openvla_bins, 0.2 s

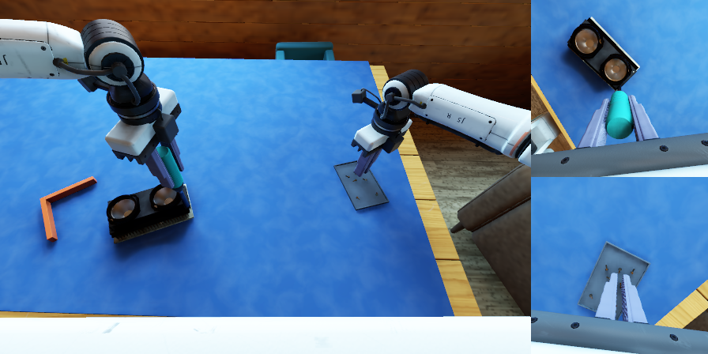R 263 -21 700, 0 56 83, 84 -44 30, 9. L -194 -7 533, -1 57 82, 28 -79 55, 33. Base. Head 0 56. Camera 605, 0 -56 -83

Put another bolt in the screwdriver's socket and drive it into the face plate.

128 128 128 128 128 128 19 127 127 129 128 128 128 1 128 128 128 128 128
